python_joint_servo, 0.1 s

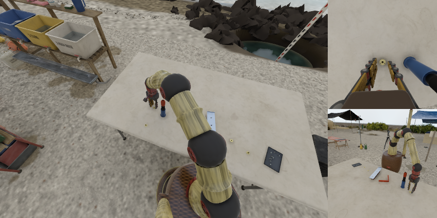R joints -33 46 23 68 -1 44 59, 620 384 44, 0 -1 -100, -44 -90 1, 36. Torso joints 224. Base. Camera 47 208 941, 52 8 -85, 16 -99 0
arm.servo_j([-0.578, 0.797, 0.398, 1.180, -0.011, 0.769, 1.036])
arm.gripper.move(0.036)
torso.move(0.224)
base.move(0.000, 0.000, 0.000)

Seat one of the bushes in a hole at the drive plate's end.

arm.servo_j([-0.576, 0.798, 0.401, 1.181, -0.005, 0.764, 0.868])
